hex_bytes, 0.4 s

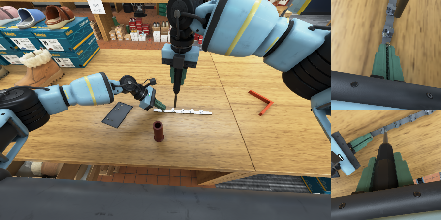R 47 279 355, 0 100 -1, 98 0 -22, 27. L -12 460 367, 74 67 -5, -7 0 -100, 2. Base. Camera 1256, 0 80 60, 100 0 0

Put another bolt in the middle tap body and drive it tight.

87C9115677FD7E1800FFF9E87F377985FAD17C8FEE800800800
